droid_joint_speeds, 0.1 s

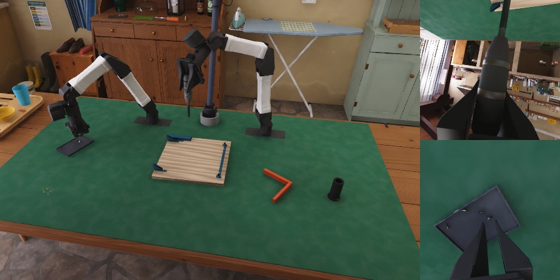R joints -42 26 91 63 90 -89, 308 -589 40, -1 0 -100, -72 69 0, 19. L joints 69 5 70 53 128 25, 291 -51 327, 80 -37 -48, 42 91 0, 35. Camera 1441 267 916, -80 -15 -58, -18 98 0

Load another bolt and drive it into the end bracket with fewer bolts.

[0.00, 0.00, 0.00, 0.00, 0.00, 0.00, 0.77, 0.00, 0.00, 0.00, 0.00, 0.00, 0.00, 0.67]
